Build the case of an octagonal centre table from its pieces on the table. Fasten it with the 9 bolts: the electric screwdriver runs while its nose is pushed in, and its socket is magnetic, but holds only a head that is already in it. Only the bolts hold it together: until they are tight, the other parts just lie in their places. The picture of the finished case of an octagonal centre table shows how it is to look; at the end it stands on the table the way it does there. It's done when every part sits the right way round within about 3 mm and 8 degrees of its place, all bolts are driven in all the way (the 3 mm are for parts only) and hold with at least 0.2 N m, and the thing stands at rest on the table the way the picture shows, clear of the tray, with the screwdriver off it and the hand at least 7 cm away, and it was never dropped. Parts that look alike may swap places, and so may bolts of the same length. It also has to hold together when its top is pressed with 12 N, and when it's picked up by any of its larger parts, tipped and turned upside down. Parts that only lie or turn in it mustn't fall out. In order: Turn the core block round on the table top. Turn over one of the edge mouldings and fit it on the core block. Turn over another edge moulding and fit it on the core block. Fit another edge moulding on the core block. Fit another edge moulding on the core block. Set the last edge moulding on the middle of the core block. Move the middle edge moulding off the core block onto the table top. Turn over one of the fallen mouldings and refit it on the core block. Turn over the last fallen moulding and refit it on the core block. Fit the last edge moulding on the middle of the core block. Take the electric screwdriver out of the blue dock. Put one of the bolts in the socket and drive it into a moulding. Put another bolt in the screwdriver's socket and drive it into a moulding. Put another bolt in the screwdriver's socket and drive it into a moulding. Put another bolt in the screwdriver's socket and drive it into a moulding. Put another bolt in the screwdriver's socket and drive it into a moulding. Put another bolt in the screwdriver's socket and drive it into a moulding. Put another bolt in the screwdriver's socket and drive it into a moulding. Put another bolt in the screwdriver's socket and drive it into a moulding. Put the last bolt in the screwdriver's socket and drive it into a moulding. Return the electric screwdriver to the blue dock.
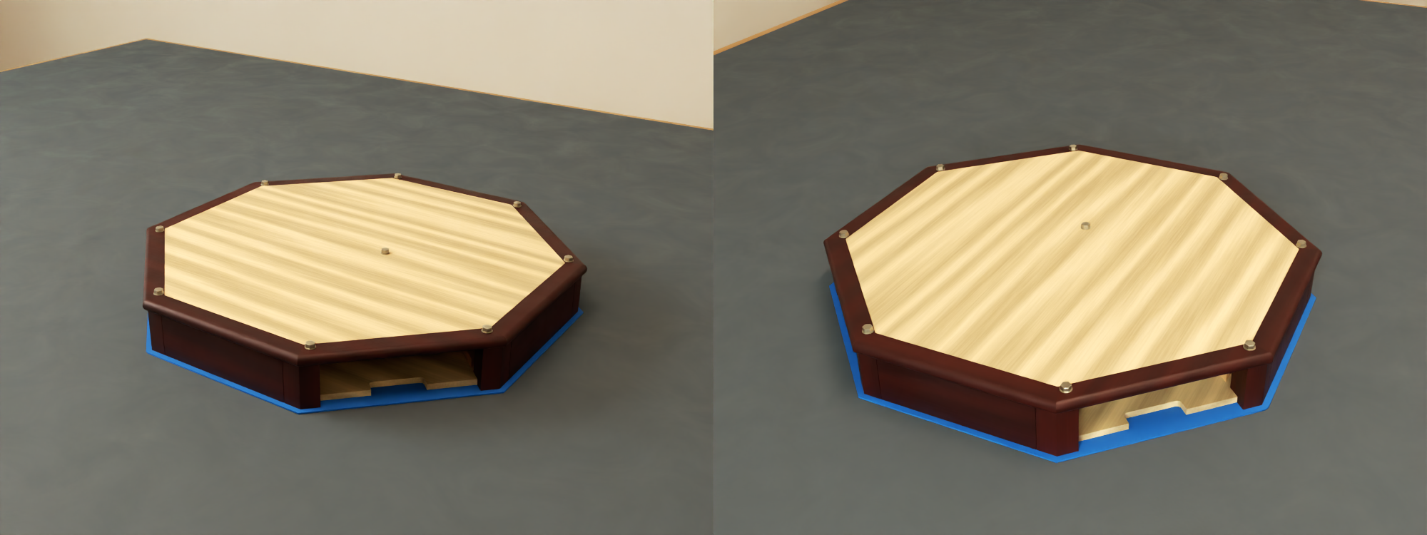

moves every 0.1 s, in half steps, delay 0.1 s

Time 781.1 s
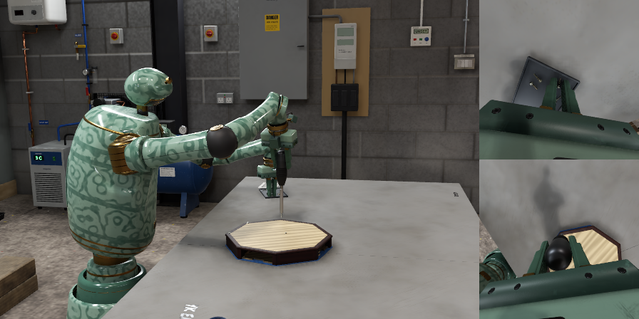C510 R533597719512596524589501454036e484563650 L528651830500600500408500460010e459610845

hold
hold
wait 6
R496500498
R497504496
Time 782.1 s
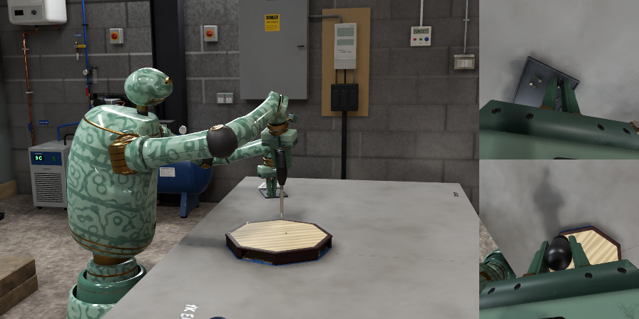C510 R533596719512596524589501454036e484563650 L528651830500600500408500460010e459610845

R498504495
R499504497
R498502499
hold
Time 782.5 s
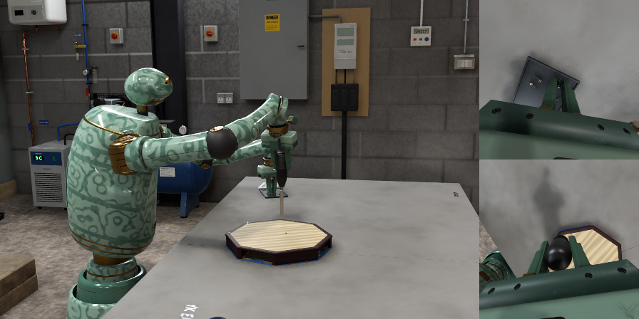C510 R533598719512596524589501454036e484564649 L528651830500600500408500460010e459610845

hold
hold
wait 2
R498498499
R498500499
